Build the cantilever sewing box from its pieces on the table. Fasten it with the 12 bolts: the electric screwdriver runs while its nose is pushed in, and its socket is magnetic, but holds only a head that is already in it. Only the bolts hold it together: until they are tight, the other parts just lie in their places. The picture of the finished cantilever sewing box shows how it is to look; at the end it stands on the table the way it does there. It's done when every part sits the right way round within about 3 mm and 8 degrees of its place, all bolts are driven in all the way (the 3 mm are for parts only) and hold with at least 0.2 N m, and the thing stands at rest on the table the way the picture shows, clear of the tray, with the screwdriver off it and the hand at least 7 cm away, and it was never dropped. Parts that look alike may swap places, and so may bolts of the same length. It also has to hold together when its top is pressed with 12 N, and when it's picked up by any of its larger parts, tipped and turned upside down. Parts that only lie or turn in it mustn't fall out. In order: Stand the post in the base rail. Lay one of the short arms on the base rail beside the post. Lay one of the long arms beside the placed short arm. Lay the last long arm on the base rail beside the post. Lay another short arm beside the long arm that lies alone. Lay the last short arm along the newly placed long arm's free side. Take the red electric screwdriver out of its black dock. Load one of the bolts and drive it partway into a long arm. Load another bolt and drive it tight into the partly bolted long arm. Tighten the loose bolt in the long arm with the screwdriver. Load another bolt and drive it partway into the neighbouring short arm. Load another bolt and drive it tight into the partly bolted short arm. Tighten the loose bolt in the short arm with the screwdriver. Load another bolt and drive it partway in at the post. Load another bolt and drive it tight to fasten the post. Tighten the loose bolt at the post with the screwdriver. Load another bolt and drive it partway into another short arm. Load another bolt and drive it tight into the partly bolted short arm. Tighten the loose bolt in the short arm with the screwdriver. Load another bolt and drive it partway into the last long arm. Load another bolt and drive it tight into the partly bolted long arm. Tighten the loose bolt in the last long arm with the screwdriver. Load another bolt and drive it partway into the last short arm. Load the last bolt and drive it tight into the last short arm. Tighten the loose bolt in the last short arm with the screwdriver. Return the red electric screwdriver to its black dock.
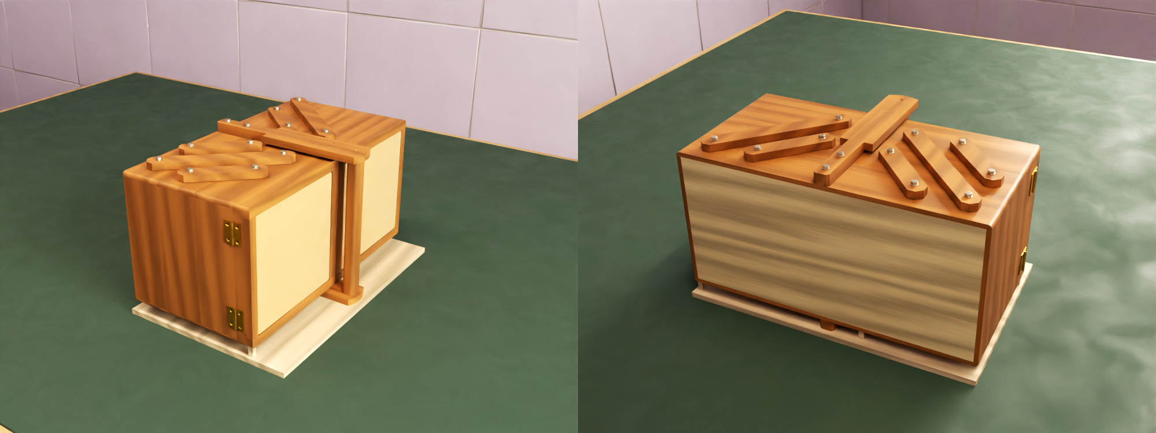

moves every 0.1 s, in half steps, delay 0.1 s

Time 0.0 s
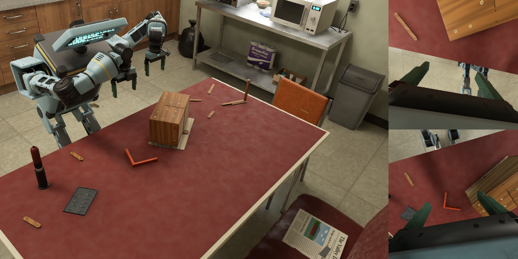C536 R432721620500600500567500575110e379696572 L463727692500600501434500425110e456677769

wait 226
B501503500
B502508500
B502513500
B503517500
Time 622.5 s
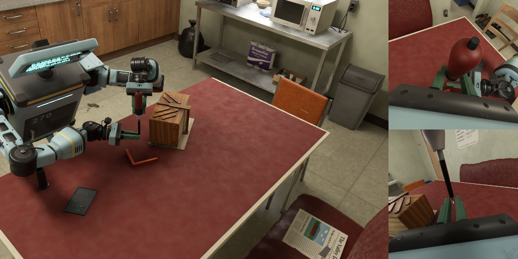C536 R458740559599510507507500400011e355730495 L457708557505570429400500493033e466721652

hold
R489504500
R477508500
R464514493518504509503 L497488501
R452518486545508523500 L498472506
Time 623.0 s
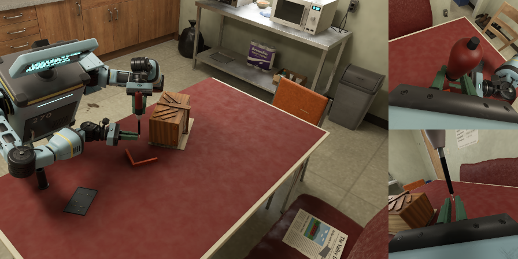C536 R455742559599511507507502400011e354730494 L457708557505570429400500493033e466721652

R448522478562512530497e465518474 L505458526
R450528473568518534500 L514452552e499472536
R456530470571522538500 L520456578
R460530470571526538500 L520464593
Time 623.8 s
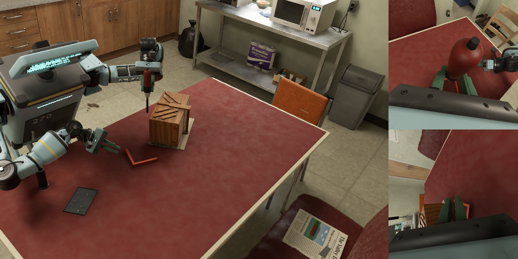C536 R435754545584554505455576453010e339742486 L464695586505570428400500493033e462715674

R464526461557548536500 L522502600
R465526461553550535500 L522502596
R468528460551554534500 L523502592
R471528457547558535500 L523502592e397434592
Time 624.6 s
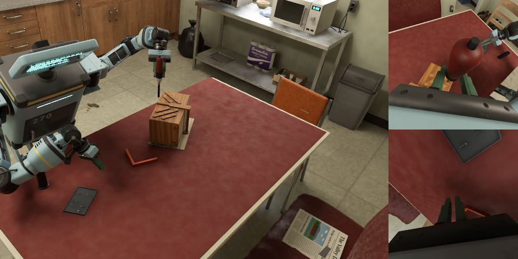C536 R420767528549587503430537562010e334751488 L474699629505570428400500493033e426698715

R468536460528572534500 L519544580
R469538463523572534500e501492496 L513552561
R472542466519574535500e504472484 L507550539
R477540464513576533500e506460479 L502538518500500500500
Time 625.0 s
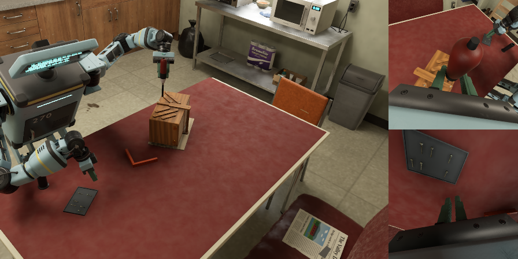C536 R413775519526597502470506595010e334752489 L478710645505570428400500493033e414698722

R480544469510574531500e508464484 L500522504
R481546478504570529500e513476494 L500508500
R485542488501550520500e510482497
R493536497500526511500
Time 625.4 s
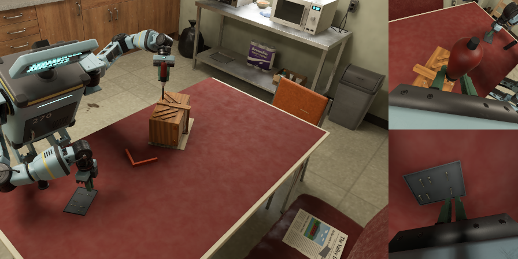C536 R408785514504600500522500597010e336745486 L478714646505570428400500493033e412699723

R496522499500510504500
R498512499
hold
R500500500
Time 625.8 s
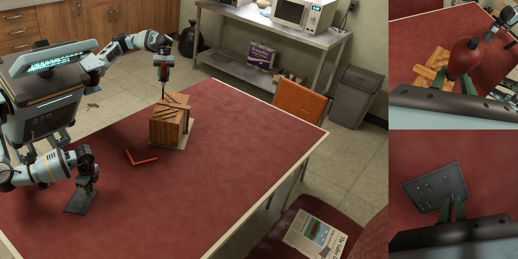C536 R408789513500600500530500596010e336745486 L478714646505570428400500493033e412698723

hold
hold
hold
hold
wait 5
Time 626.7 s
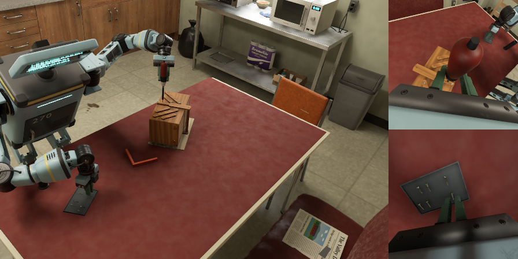C536 R408789513500600500529500596010e336745486 L478714646505570428400500493033e412698723

hold
hold
hold
hold
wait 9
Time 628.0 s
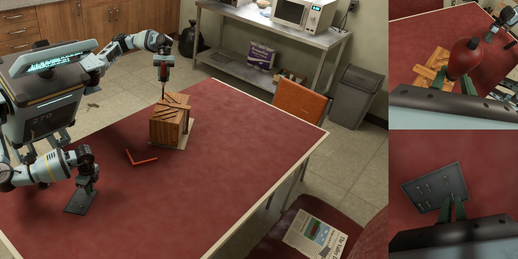C536 R408789513500600500529500596010e336745486 L478714646505570428400500493033e412698723

hold
hold
hold
hold
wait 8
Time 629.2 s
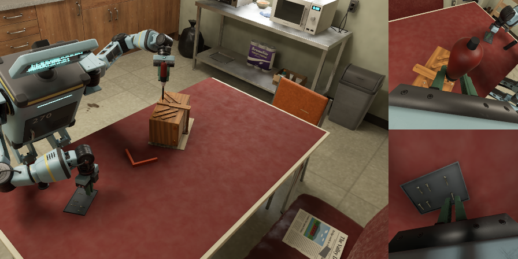C536 R408789513500600500529500596010e336745486 L478714646505570428400500493033e412698723

hold
hold
hold
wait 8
L500498500
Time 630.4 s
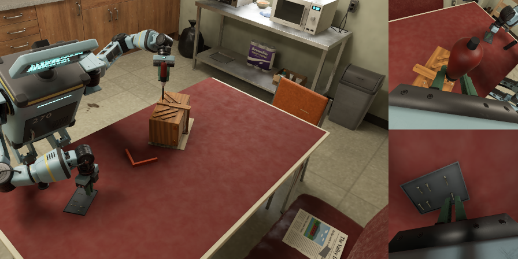C536 R408789513500600500529500596010e336745486 L478714646505570428400500493033e412698723

R500502500500502500500 L506502500
R500506500 L510504502
R500508500500502500500 L508504501
R499506497500502500500 L502502501
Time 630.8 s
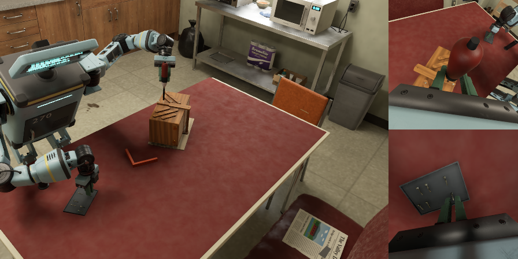C536 R408790513500600500530500595010e336746486 L480715646505570428400500493033e413699722

R499506497500502500500 L500502500
R499506497500502500500e497496497
R500504500500502500500 L500500500
R501504498 L502500501
